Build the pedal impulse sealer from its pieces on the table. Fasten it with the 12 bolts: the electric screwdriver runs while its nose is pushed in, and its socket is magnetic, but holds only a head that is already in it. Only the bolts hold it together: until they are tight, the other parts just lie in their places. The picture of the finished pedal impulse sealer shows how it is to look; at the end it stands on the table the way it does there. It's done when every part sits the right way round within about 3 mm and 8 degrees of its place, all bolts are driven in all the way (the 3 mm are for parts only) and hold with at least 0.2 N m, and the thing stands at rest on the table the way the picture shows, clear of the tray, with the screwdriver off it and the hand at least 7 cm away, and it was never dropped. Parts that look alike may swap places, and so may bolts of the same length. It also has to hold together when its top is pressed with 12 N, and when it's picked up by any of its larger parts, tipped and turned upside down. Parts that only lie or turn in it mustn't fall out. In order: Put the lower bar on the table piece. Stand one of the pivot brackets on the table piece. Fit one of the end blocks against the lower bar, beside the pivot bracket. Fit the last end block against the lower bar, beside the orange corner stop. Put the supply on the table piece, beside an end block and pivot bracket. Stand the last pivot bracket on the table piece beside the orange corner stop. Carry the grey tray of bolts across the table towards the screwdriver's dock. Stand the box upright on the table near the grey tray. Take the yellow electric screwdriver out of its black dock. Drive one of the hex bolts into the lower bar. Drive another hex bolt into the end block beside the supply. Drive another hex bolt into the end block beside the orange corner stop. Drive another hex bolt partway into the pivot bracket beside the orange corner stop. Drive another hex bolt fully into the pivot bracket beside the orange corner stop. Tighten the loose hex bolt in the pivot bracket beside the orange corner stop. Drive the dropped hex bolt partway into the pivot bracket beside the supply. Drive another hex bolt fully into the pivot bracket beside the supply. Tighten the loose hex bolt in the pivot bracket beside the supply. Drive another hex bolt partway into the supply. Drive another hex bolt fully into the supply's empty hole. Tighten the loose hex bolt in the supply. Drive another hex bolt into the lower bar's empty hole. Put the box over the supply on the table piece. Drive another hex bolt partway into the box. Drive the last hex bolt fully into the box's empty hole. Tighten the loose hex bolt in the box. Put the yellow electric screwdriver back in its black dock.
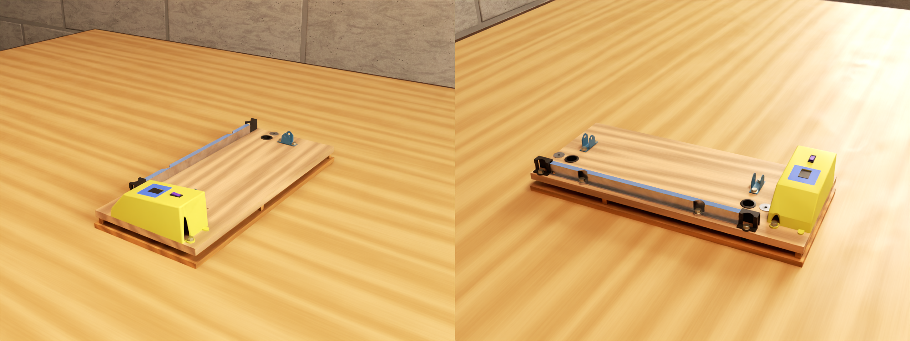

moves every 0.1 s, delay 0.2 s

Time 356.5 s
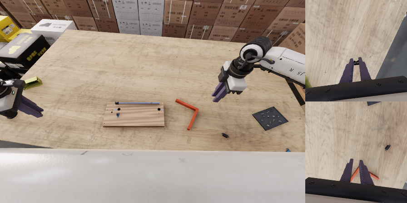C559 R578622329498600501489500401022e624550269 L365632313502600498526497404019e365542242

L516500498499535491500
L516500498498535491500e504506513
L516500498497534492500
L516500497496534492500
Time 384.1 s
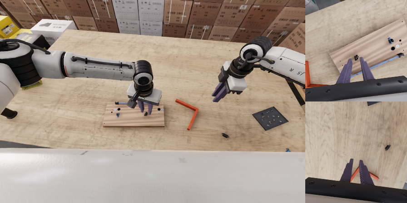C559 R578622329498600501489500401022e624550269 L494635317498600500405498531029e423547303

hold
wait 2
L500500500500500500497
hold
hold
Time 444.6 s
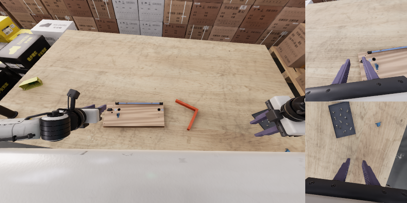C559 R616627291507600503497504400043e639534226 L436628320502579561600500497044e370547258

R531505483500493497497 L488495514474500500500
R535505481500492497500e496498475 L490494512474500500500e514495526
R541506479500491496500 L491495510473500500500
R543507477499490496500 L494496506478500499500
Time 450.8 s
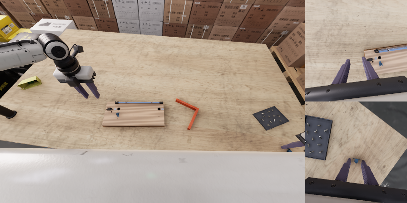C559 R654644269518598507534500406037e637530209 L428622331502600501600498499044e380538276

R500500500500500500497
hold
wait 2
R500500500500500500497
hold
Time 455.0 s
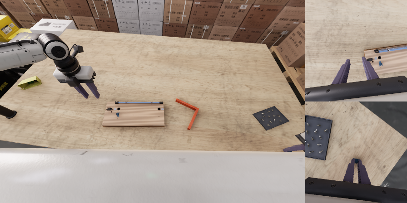C559 R654644270518598507534500406012e637530209 L428622331502600501600498499044e380538276

R485482504498501505500
R474481507497502510500
R464481509495504513500e501504502
R456484512495504514500
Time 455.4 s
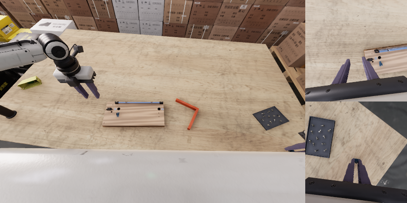C559 R652640270516599506534500406012e636529207 L428622331502600501600498499044e380538276

R452488514495504515500
R450491514496504515500
R450494514496503514500
R450497514496503513500
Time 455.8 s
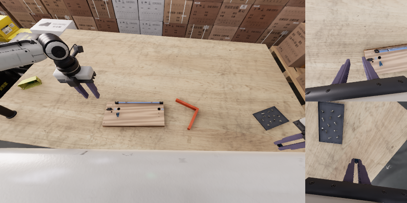C559 R633631276494600498528500404012e637530210 L428622331502600501600498499044e380538276

R450498515497503512500
R451499515498503512500
R451499515498503512500
R451499515497503512500
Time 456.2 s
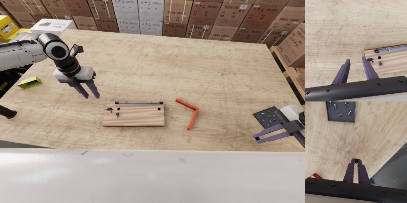C559 R614630281476597494523500403012e639532220 L428622331502600501600498499044e380538276

R450499515498503512500
R451499515498503511500
R451498515498503511500
R451498516499503512500e495506527
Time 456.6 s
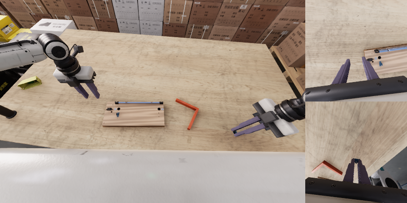C559 R589629289457590492519500402012e639535231 L428622331502600501600498499044e380538276

R451498516499503512500
R451498515498503512500
R451498515499503512500e492510527
R451497516499504512500
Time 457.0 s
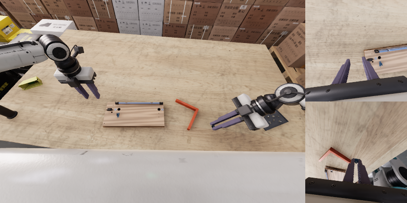C559 R568630296442581491514500401012e636540244 L428623331502600501600498499044e380538276

R451496517499504512500
R451498516499503513500
R452499516500503513500
R452500516500504514500
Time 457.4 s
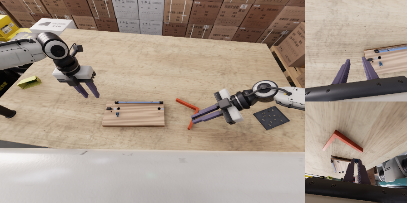C559 R546627303428569493509499400012e632544256 L428621331502600501600498499044e380538276

R452502515500505516500
R455505514500505516500
R459507514500504516500
R470509510500503513500
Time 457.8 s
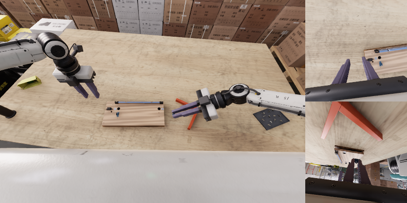C559 R524627310414551496504500400012e624555265 L428621331502600501600498499044e380538276

R481512506500503508500
R492511503 L500500500
R498509501501501501500e495505500
hold
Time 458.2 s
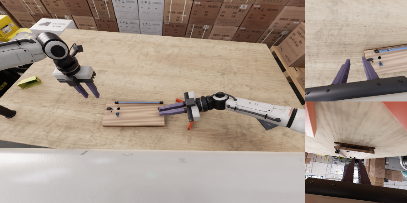C559 R511632315406534500500499400012e615570268 L428621331502600501600498499044e380538276

hold
R501501500
hold
hold
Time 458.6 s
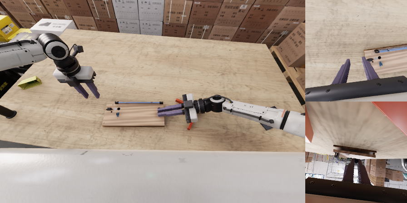C559 R510635315406533501499500400012e614572268 L428622331502600501600498499044e380538276

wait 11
R500502500
R500503500
R500504499
R500505499
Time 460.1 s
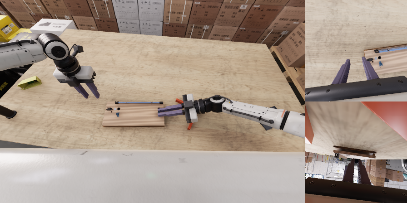C559 R510635315406533501499500400012e614572268 L428622331502600501600498499044e380538276

R500504500
R499502500
hold
hold
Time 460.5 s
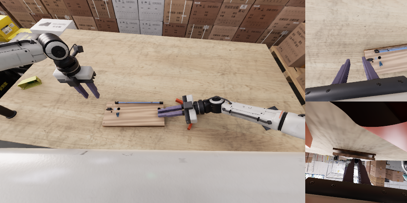C559 R510637315406533501499500400012e613573267 L428622331502600501600498499044e380538276

hold
hold
R500500500500500500525
hold
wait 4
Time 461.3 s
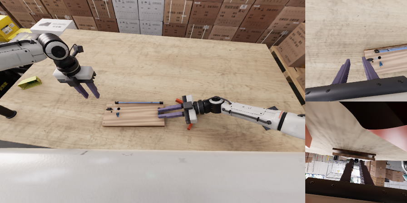C559 R510637315406533501499500400033e613573267 L428622331502600501600498499044e380538276

hold
R502499500
R504498500
R510494500
R518491500
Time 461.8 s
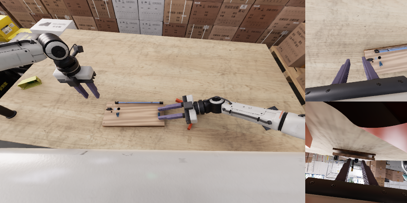C559 R511637315406533501499500400037e613573267 L428622331502600501600498499044e380538276

R524491500
R526491500
R521492501
R514494500
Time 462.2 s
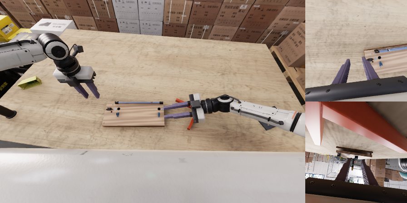C559 R519633315406534501499500400037e618570265 L428622331502600501600498499044e380538276

R508497500
hold
hold
hold
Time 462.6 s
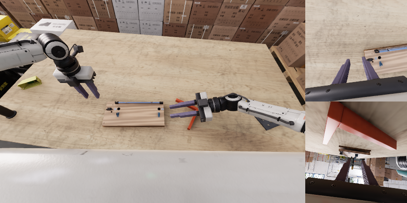C559 R525631315406533501499500400037e621567262 L428622331502600501600498499044e380538276

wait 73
R504499501500504498500
R510497502499509496500
R520495503498517493500
R530494505498525489514
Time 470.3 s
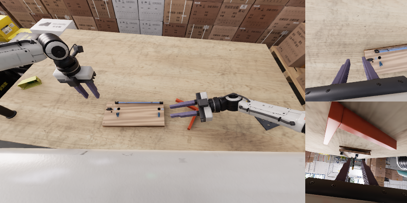C559 R526631315406535504496500400037e622566261 L428622331502600501600498499044e380538276

R538494506496529488500
R543494506495529488540
R537496505496523491540
R527497504497517494540
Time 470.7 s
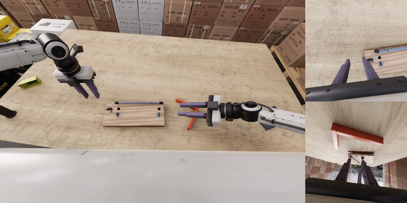C559 R538628317419549532462499407037e632554249 L428622331502600501600498499044e380538276

R523500502497513495540
R523500502497512496534
R525502501496513496500e502482500
R530502501495515495500
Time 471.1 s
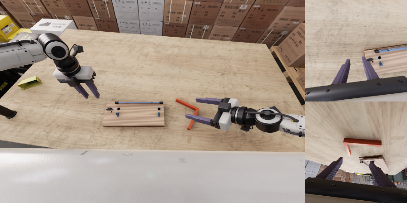C559 R551627318437559551437500422108e636541246 L428622331502600501600498499044e380538276

R535503501494517495500
R542502501493520495500
R549503499491523494500
R552503498489525495500
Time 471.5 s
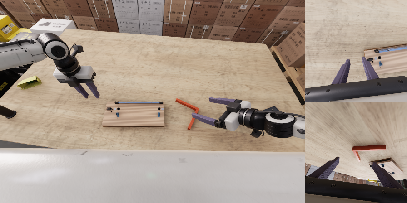C559 R564627318454566559421500439121e637533243 L428622331502600501600498499044e380538276

R554504497489526496500
R555503497489526497500
R555502496489526498500
R554502496489525499500e500497495
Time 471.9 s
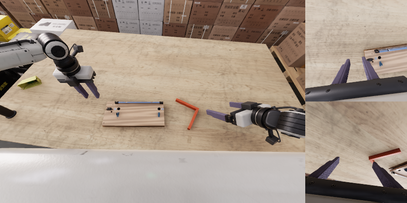C559 R586628317482578560404499473121e639535231 L428622331502600501600498499044e380538276

R554502496488526500500
R554501497488527501500
R553502496489527502500
R552502495489527503500e500500509
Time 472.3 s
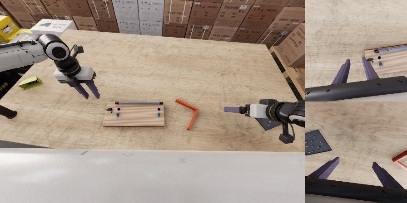C559 R610630315505588548401498512121e639536227 L428623331502600501600498499044e380538276

R551502494488528504500
R548502495489530506500e499500517
R545503496490531508500
R541504496490531509500e497501523
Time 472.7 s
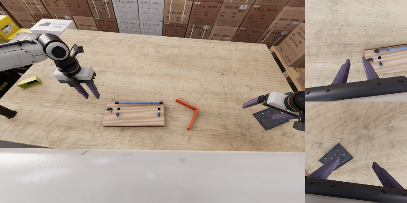C559 R633630313515595526415499553121e639534231 L428622331502600501600498499044e380538276

R536504496491530510500 Le501496501
R529507496493526509500e495503524
R521509499496521507500 Le501497501
R512511498497514504500e497510512
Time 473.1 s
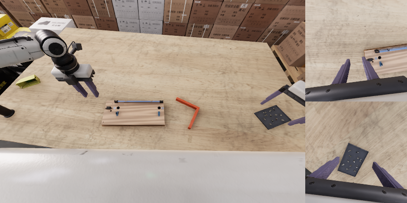C559 R652630311508600505449499586121e637531241 L428620331502600500600498499044e379537276

R505507502500506501500 L500499501500500500500e501497501
R503506498e499506501
R501501501
hold
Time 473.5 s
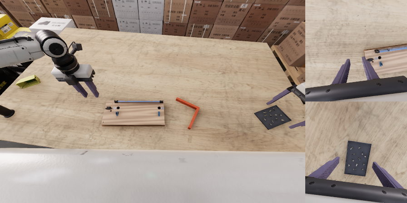C559 R658633311501600500469500595121e636533248 L428620331502600500600498499044e380537276

hold
hold
hold
hold
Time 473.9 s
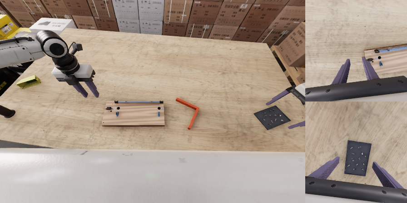C559 R658634311501600500469500595121e636534248 L428620331502600500600498499044e380537276

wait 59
R499502501
R498505502
R498511502
R498515502500499500500
R499516501
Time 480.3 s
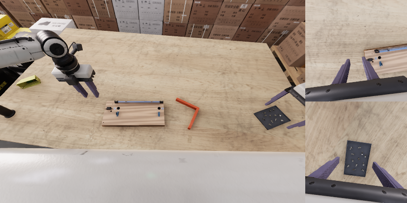C559 R658636312501600500469500595121e636535248 L428620331502600500600498499044e380537276

R500514501
R500510501
R500505501
R499502500
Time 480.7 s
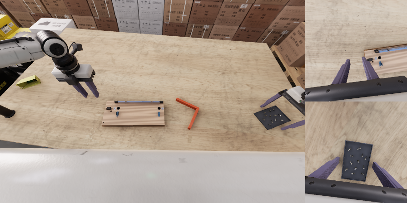C559 R657642312501600500468500595121e634537252 L428620331502600500600498499044e380537276

hold
R500500500500500500460
R500500500500500500460
R500500500500500500460
R500500500500500500460
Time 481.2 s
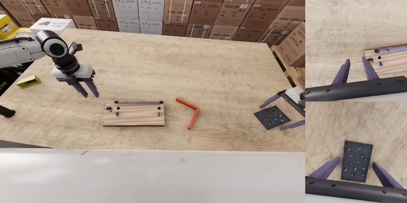C559 R657643312501600500468500595121e634538253 L428620331502600500600498499044e380537276

R500500500500500500490
R500500500500500501490
R500500500500500501490
hold
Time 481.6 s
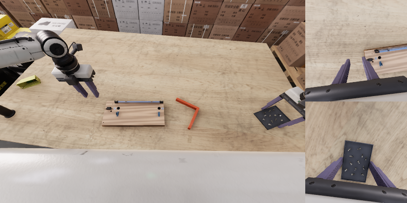C559 R657643312501600500468500595096e634538253 L428620331502600500600498499044e380537276

R500500500500500500500
hold
hold
hold
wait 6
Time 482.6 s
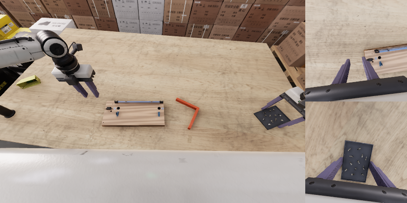C559 R657643312501600500468500595096e634538253 L428620331502600500600498499044e380537276

hold
hold
hold
hold
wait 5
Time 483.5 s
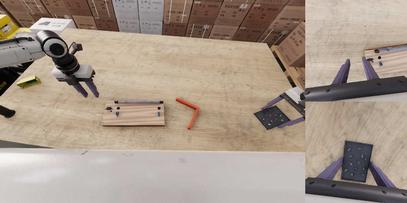C559 R657643312501600500468500595096e634538253 L428620331502600500600498499044e380537276

hold
hold
hold
hold
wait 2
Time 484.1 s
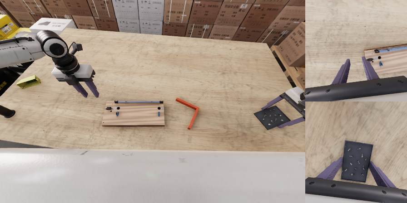C559 R657643312501600500468500595096e634538253 L428620331502600500600498499044e380537276

hold
hold
hold
hold
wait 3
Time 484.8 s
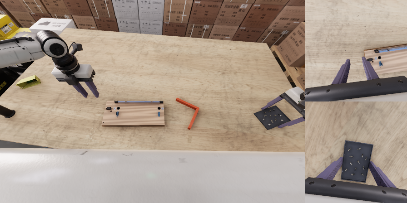C559 R657643312501600500468500595096e634538253 L428620331502600500600498499044e380537276

hold
hold
hold
hold
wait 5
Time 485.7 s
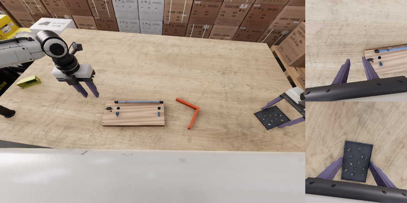C559 R657643312501600500468500595096e634538253 L428620331502600500600498499044e380537276

hold
hold
hold
hold
hold
